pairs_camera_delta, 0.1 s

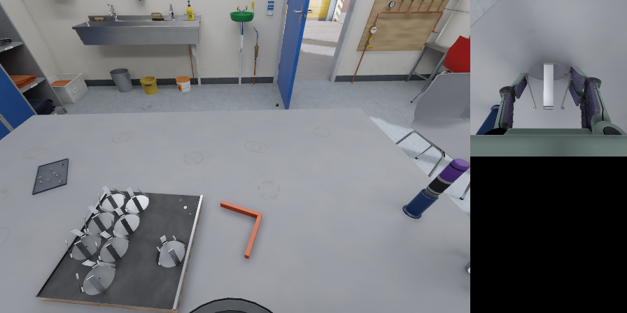R 592 267 484, -11 70 71, -45 60 -66, 74. Base. Camera 551, 0 -74 -67

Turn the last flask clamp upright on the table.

position x=+1 y=+3 z=+1 rotation rx=-1.0 ry=+1.0 rz=-1.1 grip=-2 | base forward=+0 left=+0 turn_left=+0.0
